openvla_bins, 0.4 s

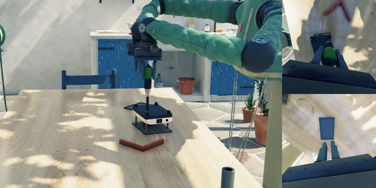R -14 -135 2177, -2 97 23, -90 -12 41, 13. L 31 -75 1728, -2 97 23, -100 -1 -3, 37. Camera 593, 2 -97 -24

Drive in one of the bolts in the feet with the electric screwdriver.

128 128 128 128 128 128 30 127 135 131 128 128 128 1
